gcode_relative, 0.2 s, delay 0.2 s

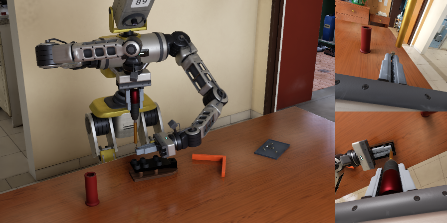R 439 -131 288, 0 0 -100, -10 -99 0, 32. L 445 -122 114, -11 -99 -11, -99 11 0, 4. Base. Camera 1903 -668 916, -84 38 -39, 41 91 0

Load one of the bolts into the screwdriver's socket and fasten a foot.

T1 G91 G1 X2.7 Y0.0 Z-4.3 A0.0 B0.0 C0.0 S21.6
T2 G91 G1 X0.0 Y0.0 Z0.0 A0.0 B0.0 C0.0 S5.9
